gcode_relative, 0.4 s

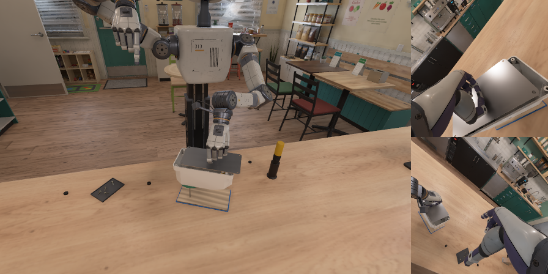R 474 -324 542, 0 0 -100, 100 0 0, 72, tips 15 -12 123, 15 105 124, 6 44 74, -10 40 66, -22 39 59. L 634 -104 206, 2 -1 -100, -89 45 -2, 6, tips 18 -32 107, 19 -60 108, 7 -45 63, -10 -43 56, -22 -42 51. Base. Camera 1192 -284 687, -81 22 -55, 25 97 2

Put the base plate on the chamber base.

T2 G91 G1 X-2.4 Y-2.6 Z-1.0 A0.1 B0.2 C-0.2 S0.0
